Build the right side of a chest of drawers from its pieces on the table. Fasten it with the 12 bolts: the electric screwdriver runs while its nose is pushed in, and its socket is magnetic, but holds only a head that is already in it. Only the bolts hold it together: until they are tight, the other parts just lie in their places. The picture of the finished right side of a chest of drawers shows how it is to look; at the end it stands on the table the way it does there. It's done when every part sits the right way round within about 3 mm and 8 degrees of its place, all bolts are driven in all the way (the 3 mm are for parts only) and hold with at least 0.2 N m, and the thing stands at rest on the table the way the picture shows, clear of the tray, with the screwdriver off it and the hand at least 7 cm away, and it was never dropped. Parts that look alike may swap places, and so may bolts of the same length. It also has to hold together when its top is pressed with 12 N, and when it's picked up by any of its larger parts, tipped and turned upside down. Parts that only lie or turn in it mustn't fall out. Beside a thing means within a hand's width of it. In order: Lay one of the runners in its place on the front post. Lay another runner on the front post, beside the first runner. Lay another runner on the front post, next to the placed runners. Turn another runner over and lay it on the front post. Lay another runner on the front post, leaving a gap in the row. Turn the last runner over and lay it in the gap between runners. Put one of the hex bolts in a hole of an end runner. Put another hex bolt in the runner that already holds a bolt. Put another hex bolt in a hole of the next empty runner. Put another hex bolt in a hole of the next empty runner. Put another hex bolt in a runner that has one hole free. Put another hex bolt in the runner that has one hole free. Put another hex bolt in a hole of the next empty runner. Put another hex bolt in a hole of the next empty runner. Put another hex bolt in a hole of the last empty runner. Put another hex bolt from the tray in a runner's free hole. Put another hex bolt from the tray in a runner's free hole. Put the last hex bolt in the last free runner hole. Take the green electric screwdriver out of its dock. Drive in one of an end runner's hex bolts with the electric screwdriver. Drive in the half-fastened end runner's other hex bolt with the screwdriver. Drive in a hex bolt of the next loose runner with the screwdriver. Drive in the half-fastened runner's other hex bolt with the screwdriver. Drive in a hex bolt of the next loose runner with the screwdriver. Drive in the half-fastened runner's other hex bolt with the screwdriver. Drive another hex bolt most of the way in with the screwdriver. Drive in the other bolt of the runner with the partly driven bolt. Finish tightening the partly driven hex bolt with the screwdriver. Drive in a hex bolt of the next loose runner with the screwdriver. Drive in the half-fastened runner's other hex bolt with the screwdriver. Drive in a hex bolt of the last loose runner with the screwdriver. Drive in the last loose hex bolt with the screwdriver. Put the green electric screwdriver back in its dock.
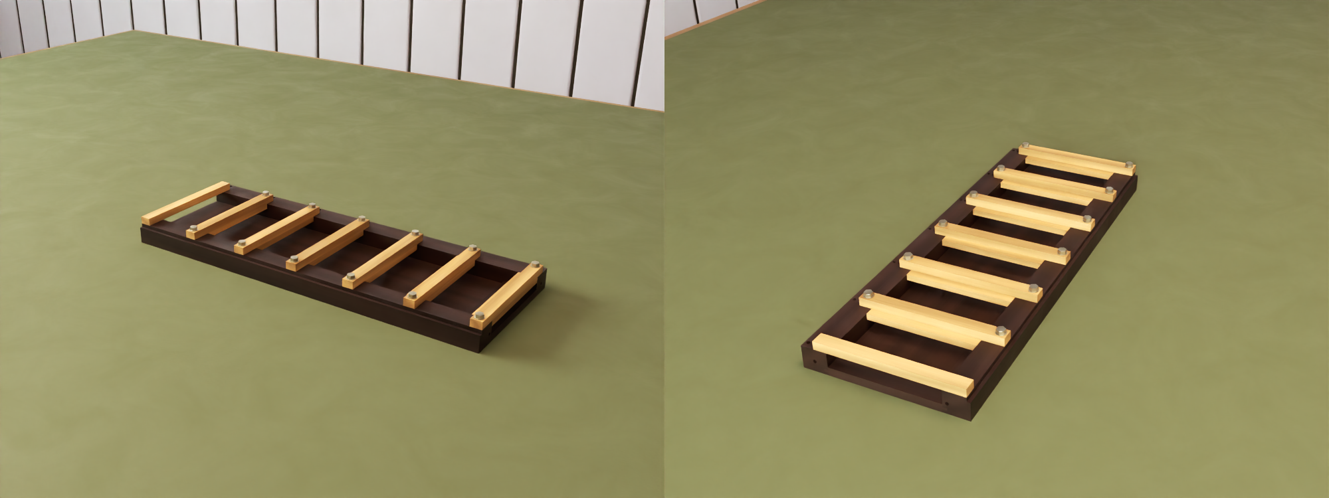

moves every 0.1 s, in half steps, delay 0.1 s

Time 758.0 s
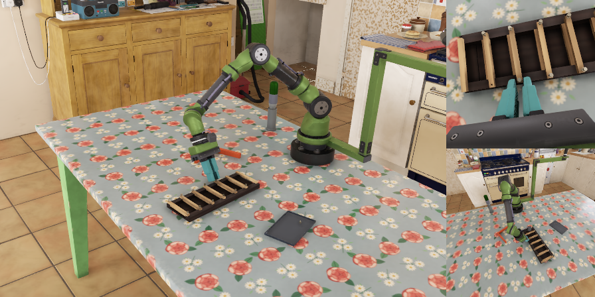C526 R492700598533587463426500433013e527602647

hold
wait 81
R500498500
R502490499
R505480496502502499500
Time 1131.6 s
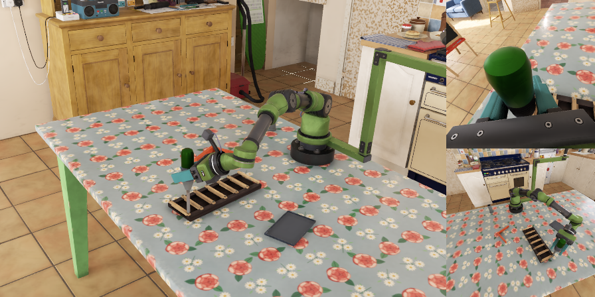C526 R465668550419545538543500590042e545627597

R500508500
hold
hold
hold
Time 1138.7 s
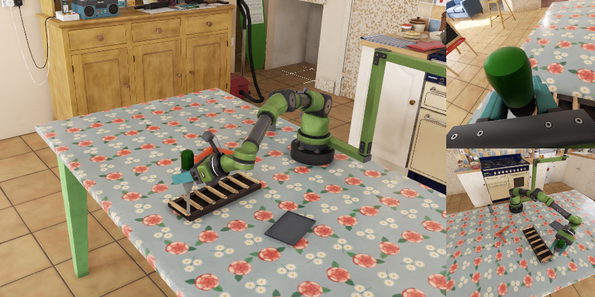C526 R465669550419545538543501591042e545627597

hold
hold
hold
hold
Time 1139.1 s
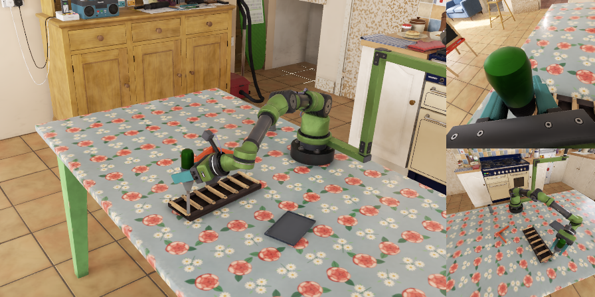C526 R465668550419545538543500590042e545628596

hold
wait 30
R499500503497500497500
R494502507493500494500
R488504514489500489500
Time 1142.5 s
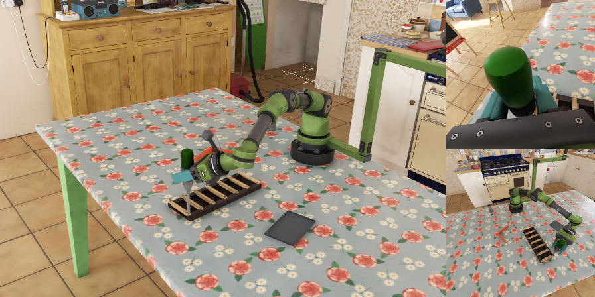C526 R465668550420546538543501590042e545627597

R484506520482500484500
R480510524479500481500
R478512525476500480500
R478516525475500478500
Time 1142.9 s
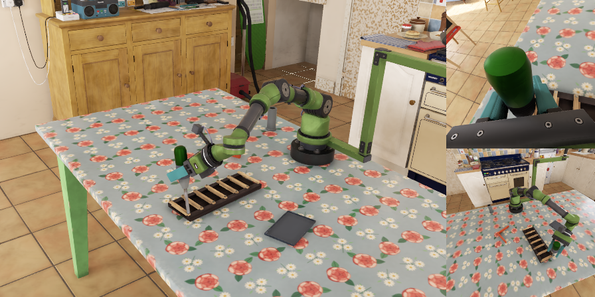C526 R461670554426560530543508590042e540621603

R478516525475500478500
R480516524477502482500e465490550
R483512520480500484500
R487508514486500488500
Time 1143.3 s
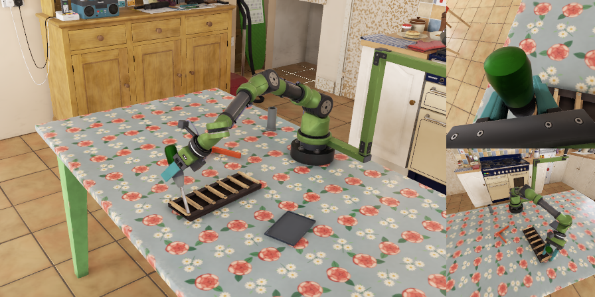C526 R457674559437576518546517587042e532617614

R493502509491500493500
R497490503497500499500
R496476506503500503500
R493460509514500512500
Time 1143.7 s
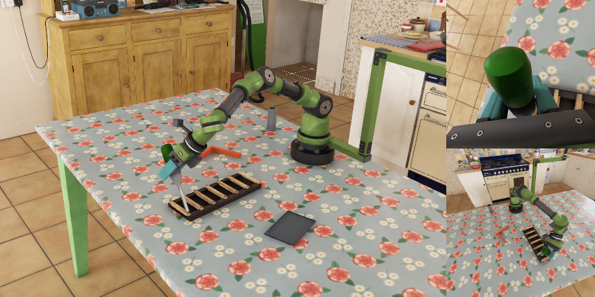C526 R455674561440579514546519587042e530616618

R487452516525500522500
R486456517533500527500
R484464518537500530500
R487476514531500528500
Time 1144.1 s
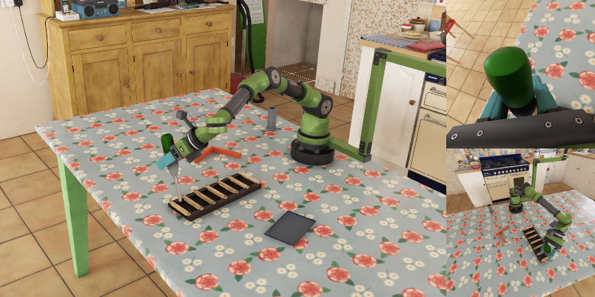C526 R452665564429564528544510590042e534615614

R491490510525500522500
R493500505518500516500
R495506504513500510500
R499506503
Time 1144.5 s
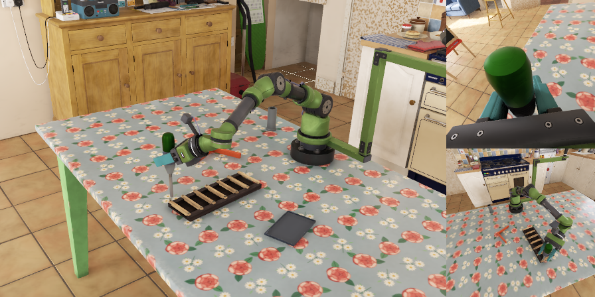C526 R450664566420547537542501591042e537617609

R499506503503500501500
R500504500501500502500
hold
hold
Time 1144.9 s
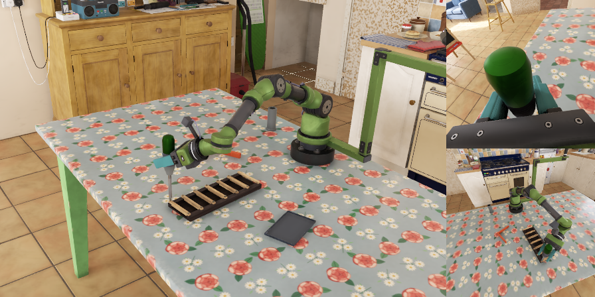C526 R450665567419545538543500590042e537618608

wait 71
R500500500
R499504503
R499506503
R499506503
R501504502
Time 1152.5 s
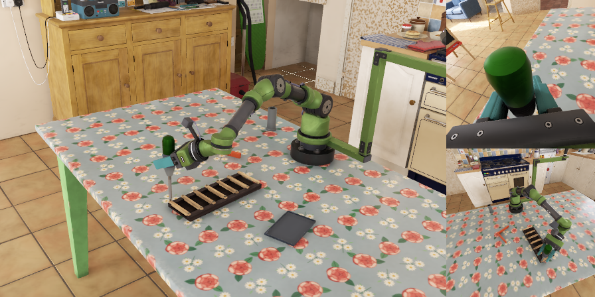C526 R450666567419545538543500591042e537618608

hold
R500500500
hold
hold
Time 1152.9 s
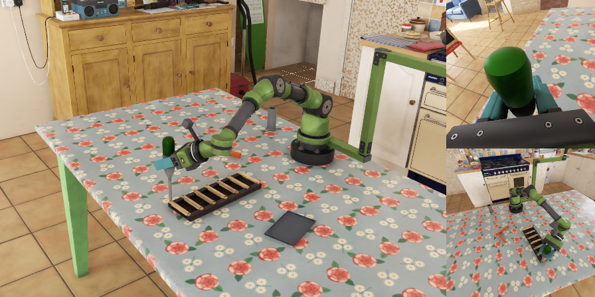C526 R450667567419545538543500591042e537619608

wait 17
R500504500
R500508500
R500510500
R500512500
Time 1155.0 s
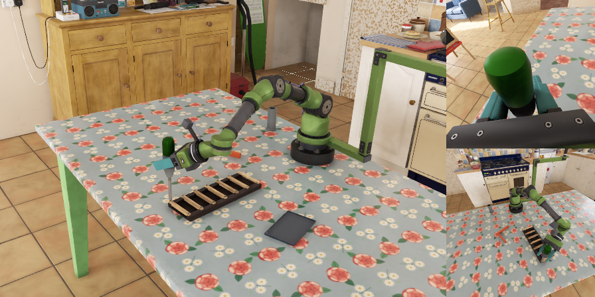C526 R450667567419545538542500591042e537619608

R500510500
hold
hold
hold
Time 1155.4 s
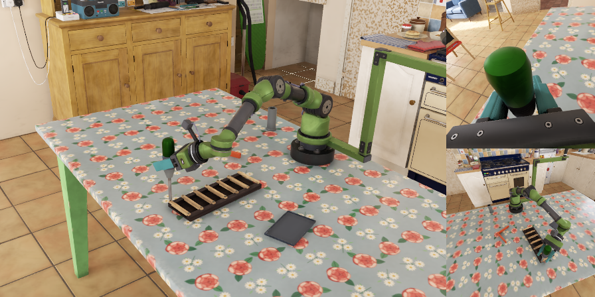C526 R450668567419545538542500591042e536619608

hold
hold
hold
R500508500
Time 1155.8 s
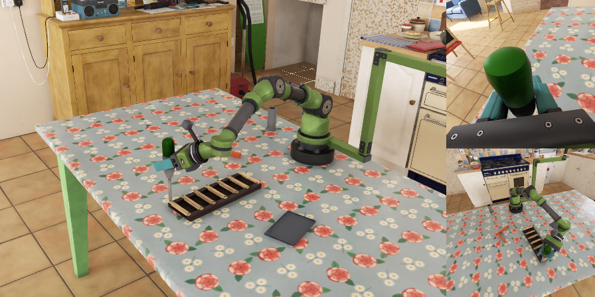C526 R450668567419545538542500591042e536619608

hold
hold
hold
hold
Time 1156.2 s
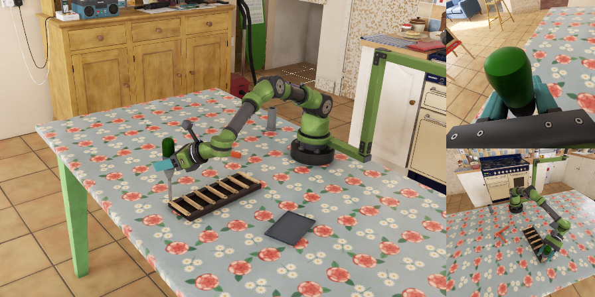C526 R450668567419545538542500591042e536619608

hold
hold
hold
hold
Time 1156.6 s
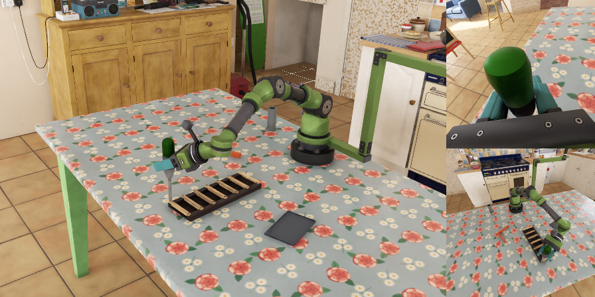C526 R450668567419545538542500591042e536619608

hold
hold
hold
hold
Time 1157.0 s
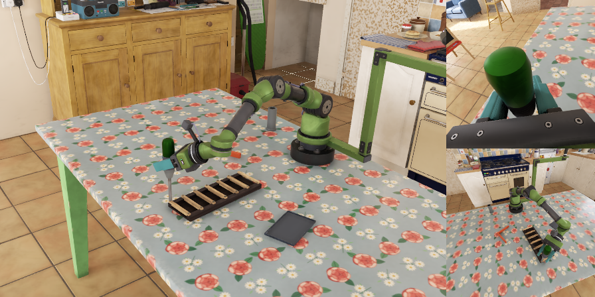C526 R450668567419545538542500591042e536619608

hold
hold
hold
hold
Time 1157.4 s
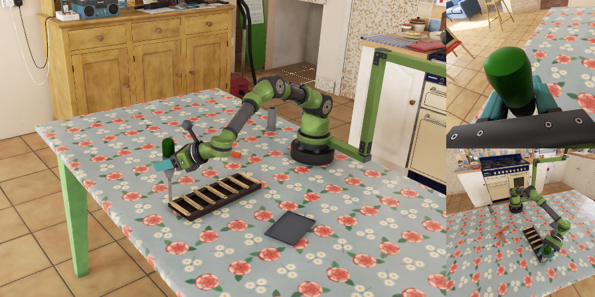C526 R450668567419545538542500591042e536619608

hold
hold
hold
hold
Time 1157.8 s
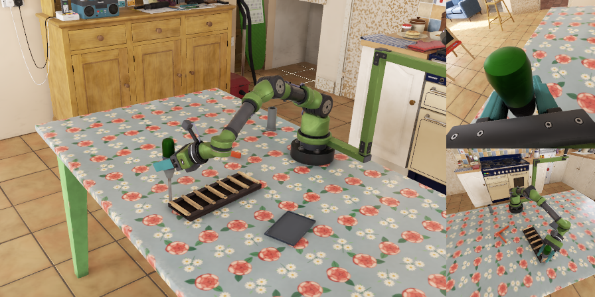C526 R450668567419545538543500591042e536619608

hold
hold
hold
hold
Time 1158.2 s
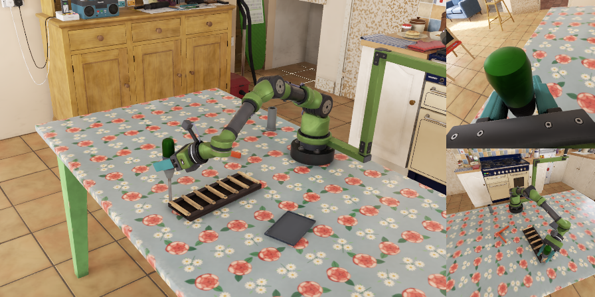C526 R450668567419545538543500591042e536619608

hold
hold
hold
hold
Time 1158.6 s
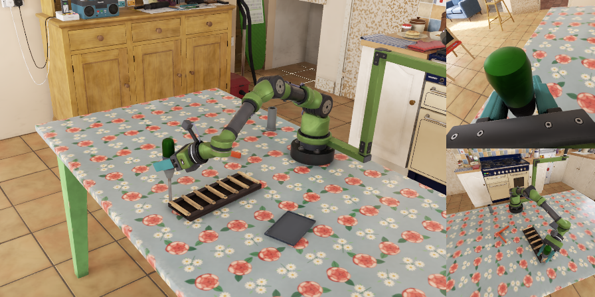C526 R450668567419545538543500591042e536619608

hold
hold
hold
hold
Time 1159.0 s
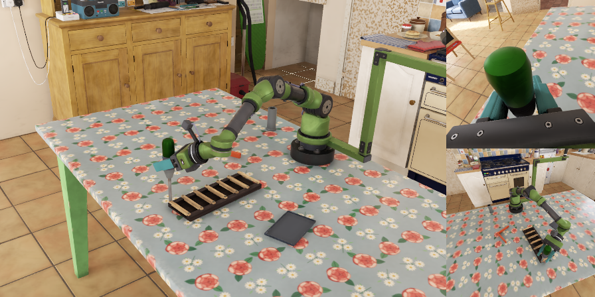C526 R450668567419545538543500591042e536619608

hold
hold
hold
hold
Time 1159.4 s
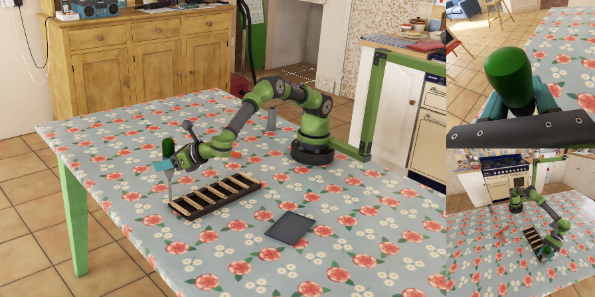C526 R450668567419545538543500591042e536619608

R502506499
R504506500
R506508499
R506514499
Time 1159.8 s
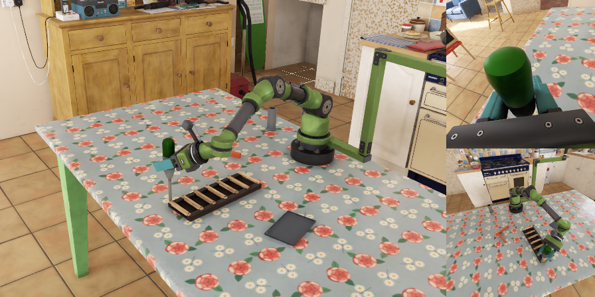C526 R450668567419544538543500591042e537619608

R504516498
hold
R504514498
hold
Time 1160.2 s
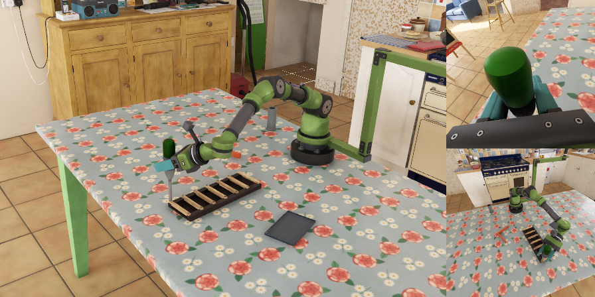C526 R450668567419544538543500591042e537619607

hold
hold
hold
R504514500
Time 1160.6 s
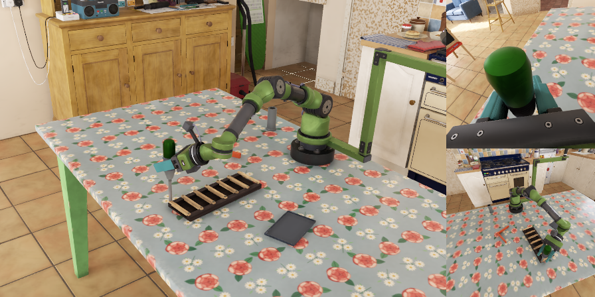C526 R450669567419544538543500591042e537619607

hold
hold
hold
hold
